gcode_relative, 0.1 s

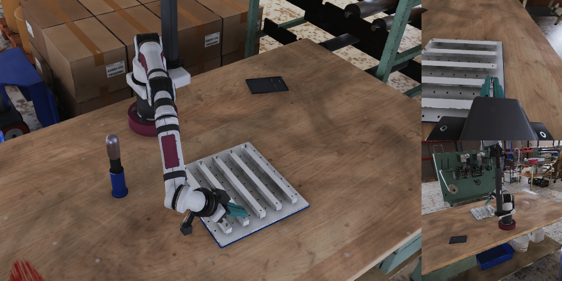R 528 -27 60, 4 76 -65, 99 -10 -5, 6. Camera 1101 -553 968, -61 45 -65, 57 82 3

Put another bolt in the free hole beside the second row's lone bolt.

G91 G1 X0.0 Y0.0 Z-1.0 A0.0 B0.0 C0.0 S0.1
